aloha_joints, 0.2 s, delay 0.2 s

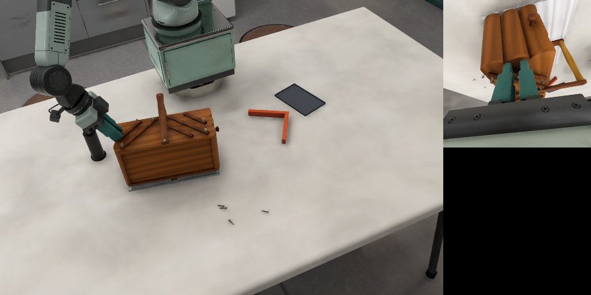R joints 61 47 15 96 10 57 -133, 343 -332 172, 6 45 -89, -97 22 5, 13. Camera 1240 -337 920, -67 22 -70, 39 92 -8
[1.063, 0.829, 0.258, 1.669, 0.183, 0.987, -2.318, 0.14]

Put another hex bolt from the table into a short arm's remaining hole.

[1.042, 0.769, 0.261, 1.692, 0.200, 0.989, -2.264, 0.14]
